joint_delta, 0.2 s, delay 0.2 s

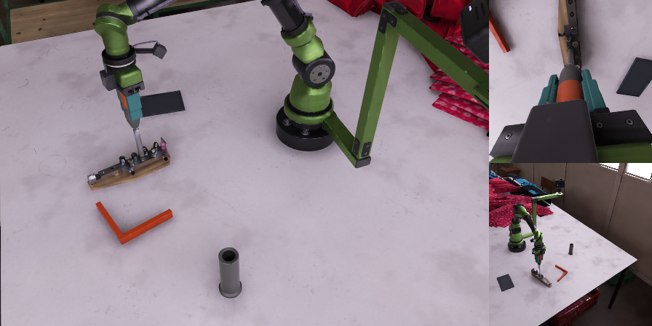R joints 5 25 3 85 -26 84 -41, 455 -21 191, 0 0 -100, 26 -97 0, 35. Camera 510 875 858, -25 -67 -70, -93 35 -1

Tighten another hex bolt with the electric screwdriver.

R501503501503504494502465
